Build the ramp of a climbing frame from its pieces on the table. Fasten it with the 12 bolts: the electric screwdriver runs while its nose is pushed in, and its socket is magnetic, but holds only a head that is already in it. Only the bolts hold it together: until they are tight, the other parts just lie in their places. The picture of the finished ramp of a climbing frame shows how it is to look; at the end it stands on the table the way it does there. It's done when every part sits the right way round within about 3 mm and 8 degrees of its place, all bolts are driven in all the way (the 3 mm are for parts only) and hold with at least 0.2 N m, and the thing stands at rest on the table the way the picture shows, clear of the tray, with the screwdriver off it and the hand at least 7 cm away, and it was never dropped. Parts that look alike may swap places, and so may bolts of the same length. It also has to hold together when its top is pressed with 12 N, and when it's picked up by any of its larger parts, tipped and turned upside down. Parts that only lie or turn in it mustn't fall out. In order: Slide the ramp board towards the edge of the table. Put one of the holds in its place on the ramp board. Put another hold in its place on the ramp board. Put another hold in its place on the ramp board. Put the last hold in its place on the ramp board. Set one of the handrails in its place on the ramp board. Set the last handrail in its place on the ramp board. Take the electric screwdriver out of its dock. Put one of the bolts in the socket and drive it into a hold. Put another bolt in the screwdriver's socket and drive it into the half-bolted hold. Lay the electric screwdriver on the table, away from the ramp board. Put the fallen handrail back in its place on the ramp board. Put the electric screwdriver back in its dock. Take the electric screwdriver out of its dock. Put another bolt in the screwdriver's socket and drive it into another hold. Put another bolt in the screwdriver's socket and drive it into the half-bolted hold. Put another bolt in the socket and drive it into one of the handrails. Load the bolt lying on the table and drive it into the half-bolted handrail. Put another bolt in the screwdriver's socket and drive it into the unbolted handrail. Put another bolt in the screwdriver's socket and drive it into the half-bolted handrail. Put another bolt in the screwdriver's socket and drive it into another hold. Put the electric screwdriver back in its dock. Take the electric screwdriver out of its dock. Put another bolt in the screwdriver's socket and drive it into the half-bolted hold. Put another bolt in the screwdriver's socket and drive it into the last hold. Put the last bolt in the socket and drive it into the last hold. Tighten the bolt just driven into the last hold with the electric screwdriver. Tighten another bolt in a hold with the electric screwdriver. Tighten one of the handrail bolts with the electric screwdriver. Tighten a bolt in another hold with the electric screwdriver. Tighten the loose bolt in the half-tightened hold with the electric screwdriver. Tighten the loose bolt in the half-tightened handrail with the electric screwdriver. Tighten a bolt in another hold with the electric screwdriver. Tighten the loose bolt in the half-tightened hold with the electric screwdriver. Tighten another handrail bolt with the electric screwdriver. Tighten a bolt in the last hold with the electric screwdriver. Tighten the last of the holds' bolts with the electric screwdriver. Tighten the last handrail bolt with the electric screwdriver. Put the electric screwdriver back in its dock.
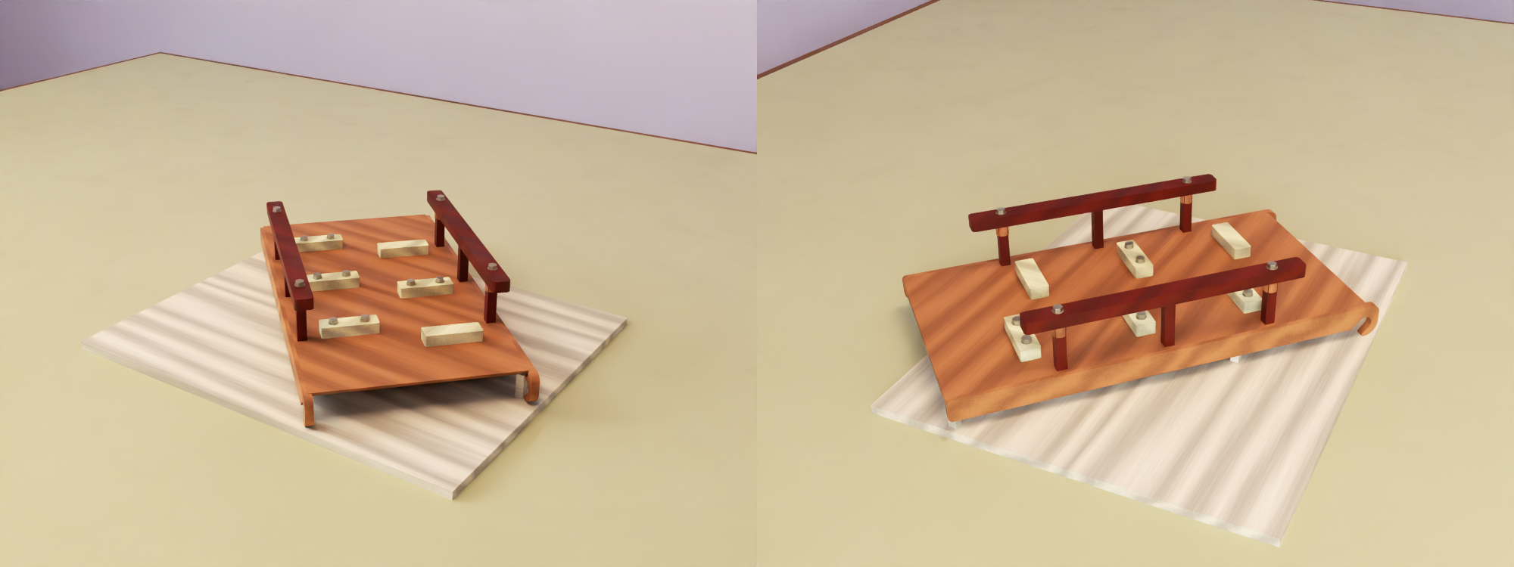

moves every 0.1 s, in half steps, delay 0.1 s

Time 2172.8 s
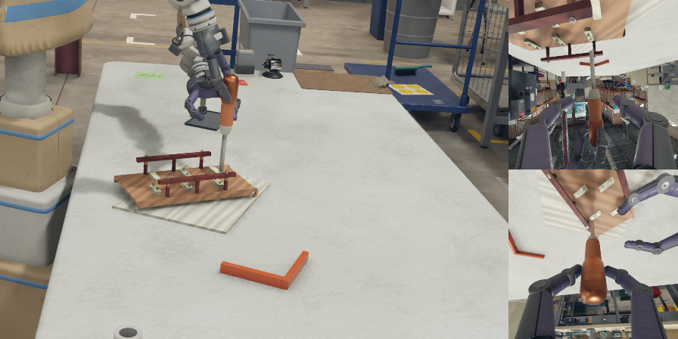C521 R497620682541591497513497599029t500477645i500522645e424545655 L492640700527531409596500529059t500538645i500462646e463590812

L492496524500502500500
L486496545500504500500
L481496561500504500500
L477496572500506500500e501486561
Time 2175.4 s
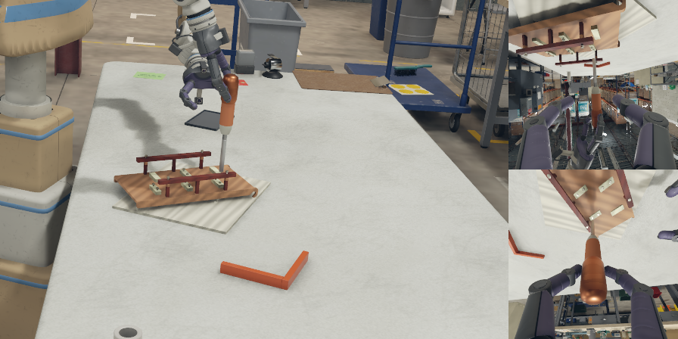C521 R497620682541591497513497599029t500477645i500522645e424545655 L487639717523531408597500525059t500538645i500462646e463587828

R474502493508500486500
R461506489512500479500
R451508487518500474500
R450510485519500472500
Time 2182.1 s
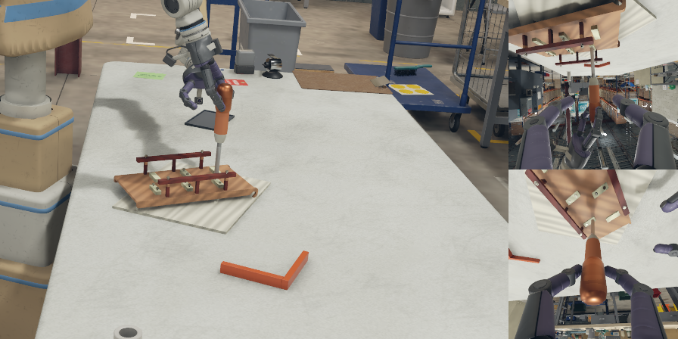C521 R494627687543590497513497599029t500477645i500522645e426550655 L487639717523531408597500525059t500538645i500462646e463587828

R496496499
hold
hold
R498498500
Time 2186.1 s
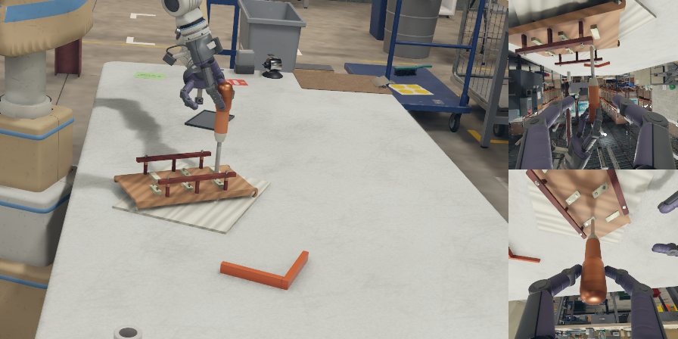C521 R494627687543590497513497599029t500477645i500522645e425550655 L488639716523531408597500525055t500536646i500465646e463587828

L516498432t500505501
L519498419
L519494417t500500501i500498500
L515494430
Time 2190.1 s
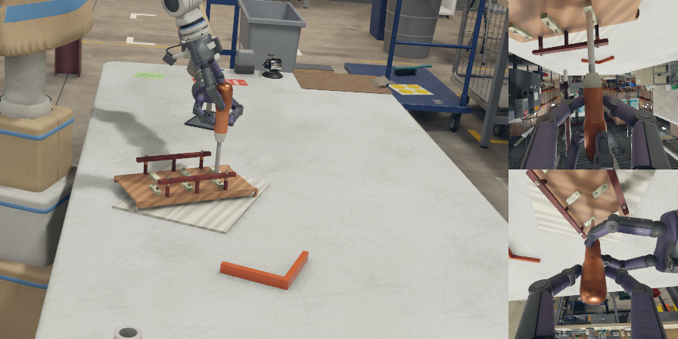C521 R494627687543590497513497599029t500477645i500522645e425550655 L495639688523531408597500525023t500521645i500481645e461590800

hold
Li500533483
hold
R496500501 L496498503
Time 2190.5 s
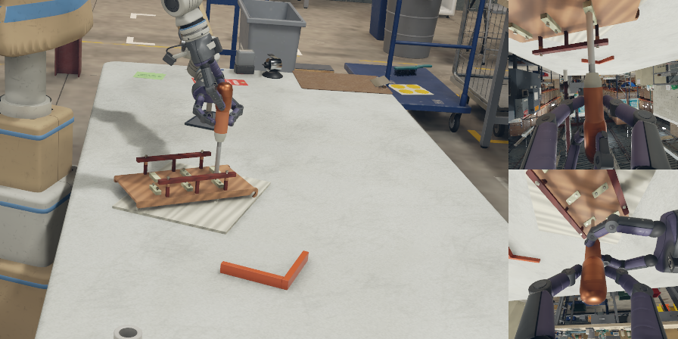C521 R494627687543590497513497599029t500477645i500522645e425550655 L495639688523531408597500525023t500521645i500481645e461590800

R496502501 L496502503
R498504500
R498504500 L496502503
R498504500 L496502503
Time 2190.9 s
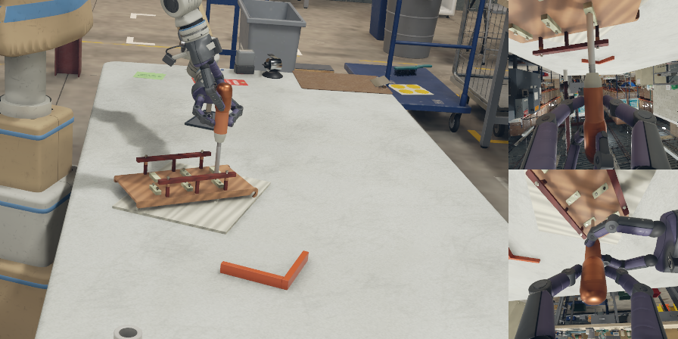C521 R494627687543590497513497599029t500477645i500522645e425550655 L494639688523531408597500525023t500521645i500481645e460591800

hold
L498500502
hold
R498502500
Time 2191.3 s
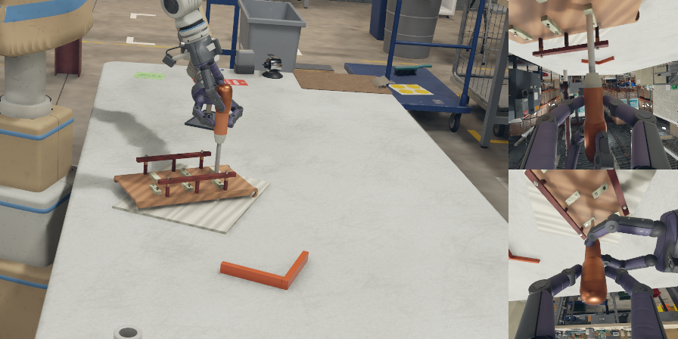C521 R494627687543590497513497599029t500477645i500522645e425550655 L495640688523530408597500525023t500521645i500481645e460591800

hold
hold
hold
L498498500
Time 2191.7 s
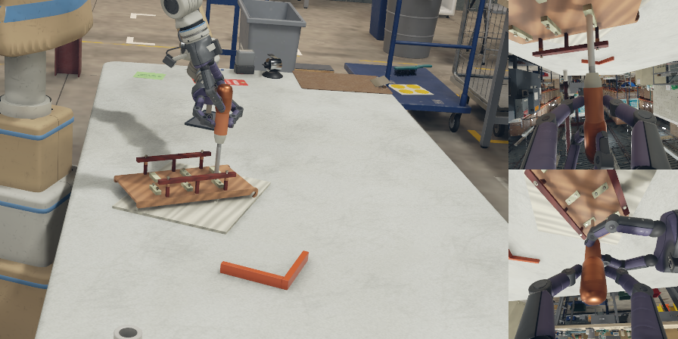C521 R494628687543590497513497599029t500477645i500522645e426550655 L495640688523531408597500525023t500521645i500481645e460591800

hold
R498502500
hold
hold
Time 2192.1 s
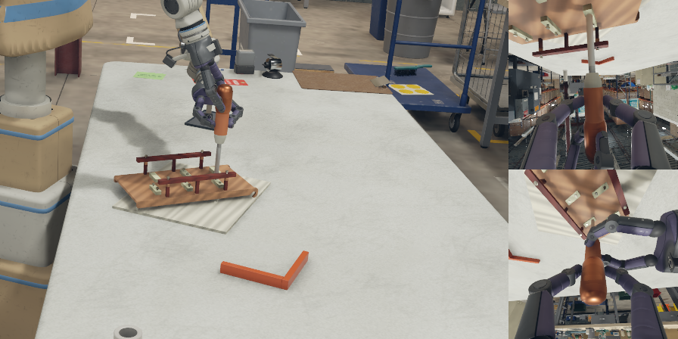C521 R494628687543590497513497599029t500477645i500522645e426550655 L495640688523531408597500525023t500521645i500481645e460591800

hold
R496502501 L498498502
hold
hold
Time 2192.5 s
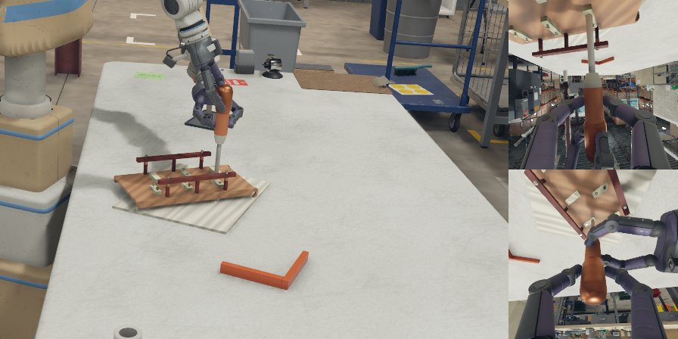C521 R494628687543590497513497599029t500477645i500522645e426551655 L495640688523531408597500525023t500521645i500481645e460591800

L498498502
L498500502
R496502501
hold
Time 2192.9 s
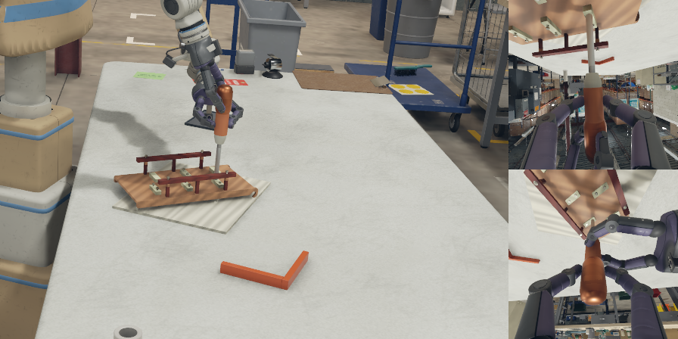C521 R494628687543590497513497599029t500477645i500522645e426551655 L495640688523531408597500525023t500521645i500481645e460591800

R496502501 L496498501
Ri500468485
Lt500478491
hold
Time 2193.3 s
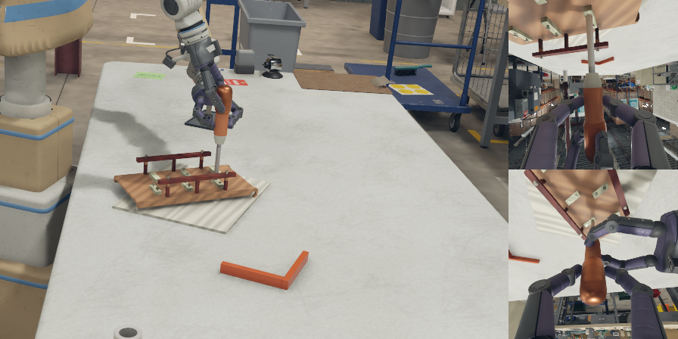C521 R494628687543590497513497599029t500477645i500522645e426551655 L495640688524531408597500525023t500520645i500481646e460591800

hold
hold
hold
hold
hold
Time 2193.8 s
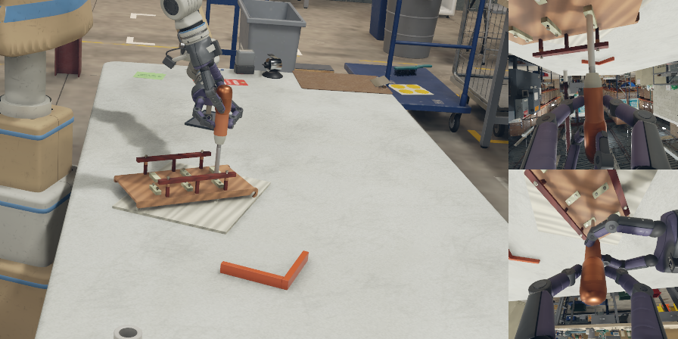C521 R494628687543590497513497599029t500477645i500522645e426551655 L495640688523531408597500525023t500521645i500481646e460591800

hold
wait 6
R498498500 L498496502e501492494
R498494500 L498490502
R498492500 L498488500
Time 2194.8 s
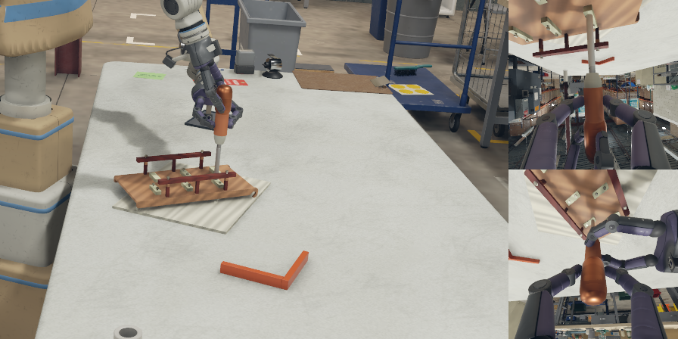C521 R494628687543590497513497599029t500477645i500522645e426551655 L495640688523531408597500525023t500521645i500481646e460591799

hold
R496496501 Lt500488496i500518493
Lt500501500i500501500
Lt500502500i500498500
Lt500504500i500496500
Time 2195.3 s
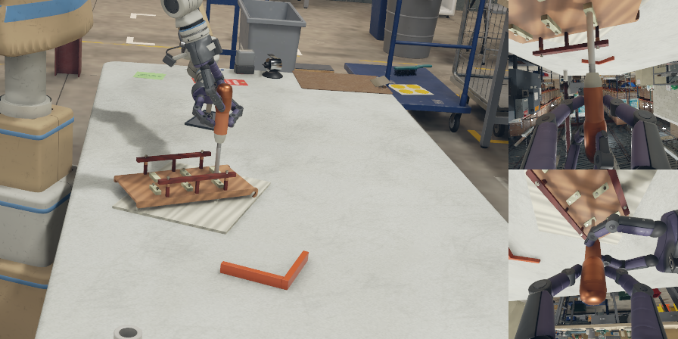C521 R494627687543590497513497599029t500477645i500522645e425550655 L495639688523531408597500525026t500522645i500480646e461590800

Lt500507500i500491500
Lt500507500i500490500
Li500494500
hold
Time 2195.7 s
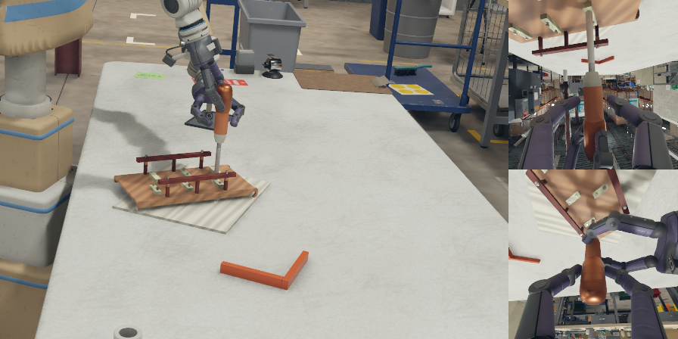C521 R494627687543590497513497599029t500477645i500522645e425550655 L495639688524531408597500525042t500530645i500471646e461590800

Lt500506501i500494501
hold
hold
Lt500502500
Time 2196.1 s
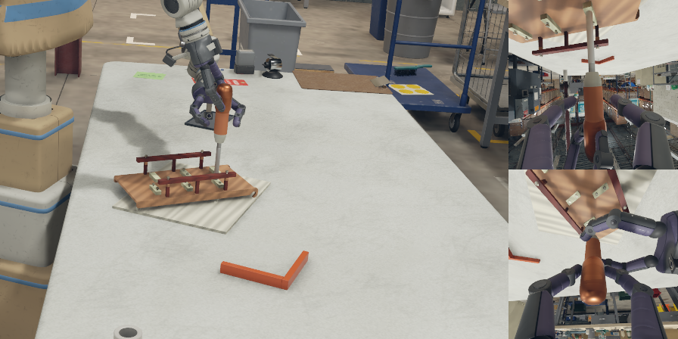C521 R494627687543590497513497599029t500477645i500522645e425550655 L495639688523531408597500525051t500535646i500466647e461590800

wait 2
L497498505t500502500i500497500
L494498511
L491498528
L487498549
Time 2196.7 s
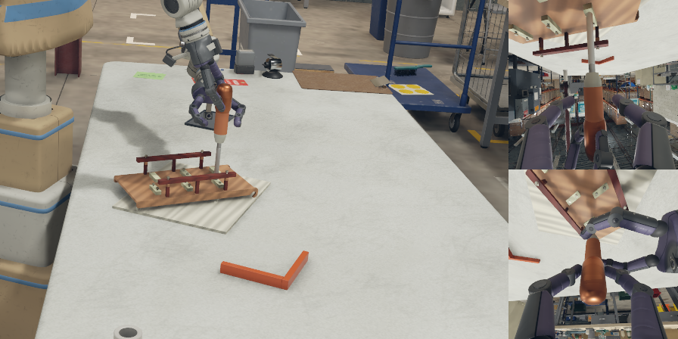C521 R494627687543590497513497599029t500477645i500522645e425550655 L494639689524531408597500525058t500538646i500463647e461590801

L484498564
L480496569
L484496556
L488496535
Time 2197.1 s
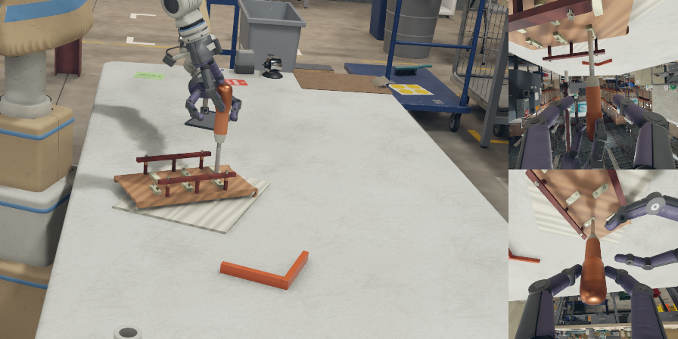C521 R494627687543590497513497599029t500477645i500522645e425550655 L492639699524531408597500525059t500538646i500462647e463589812

L493496516
L495498505500500500500
hold
hold
